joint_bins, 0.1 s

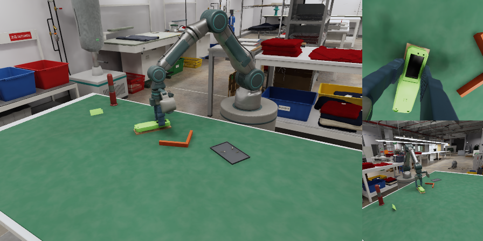R joints 33 33 97 7 49 0, 517 -293 36, 5 7 -100, 61 79 9, 41. Torso joints 14. Base. Camera 1448 383 588, -78 -47 -43, -50 86 -2

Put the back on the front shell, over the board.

129 128 128 128 128 127 107 128 128 128 128
